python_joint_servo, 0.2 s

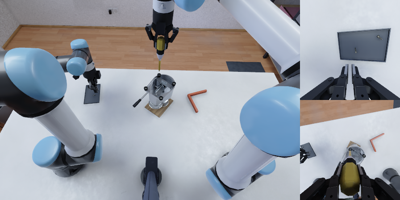R joints 29 10 71 80 89 39, 480 -25 403, -2 0 -100, -16 -99 0, 34. L joints -10 6 124 117 89 86, 466 353 78, -22 -4 -98, 97 9 -22, 8. Camera -91 2 850, 53 2 -85, 3 -100 0
right.servo_j([0.513, 0.178, 1.232, 1.400, 1.555, 0.678])
right.gripper.move(0.034)
left.servo_j([-0.173, 0.104, 2.161, 2.039, 1.562, 1.495])
left.gripper.move(0.008)

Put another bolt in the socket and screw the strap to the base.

right.servo_j([0.515, 0.180, 1.228, 1.399, 1.558, 0.680])
right.gripper.move(0.024)
left.servo_j([-0.171, 0.059, 2.262, 2.238, 1.674, 1.673])
left.gripper.move(0.009)
